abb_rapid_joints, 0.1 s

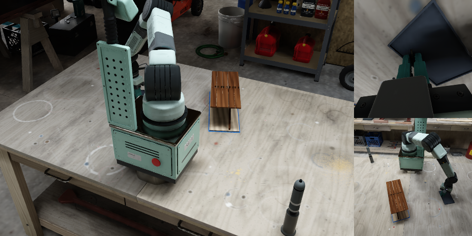R joints -28 67 27 91 -53 42 -76, 364 318 18, 4 -14 -99, 30 95 -12, 10. Camera -927 -554 1003, 72 37 -58, 45 -89 -1
MoveAbsJ [-28.3,67.0,27.1,90.9,-53.1,41.9,-76.1], vmax, fine, tool0;
g_MoveTo 10.1;

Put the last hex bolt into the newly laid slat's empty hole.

g_MoveTo 0.1;
